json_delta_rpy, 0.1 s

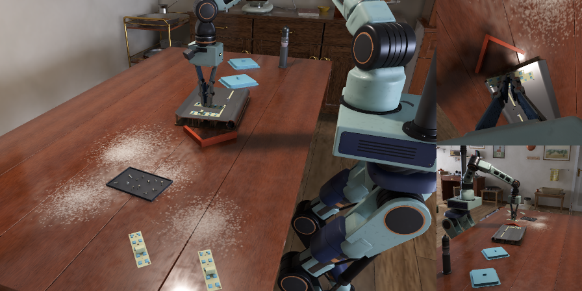R 517 -92 109, 0 0 -100, 100 -3 0, 7. Base. Camera 107 933 554, 30 -82 -49, -94 -34 0

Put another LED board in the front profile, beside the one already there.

{"arm": {"position": {"x": 10.1, "y": -16.5, "z": -6.2}, "rotation": {"roll": 0.2, "pitch": 0.5, "yaw": 2.2}, "grip": 0.00}}
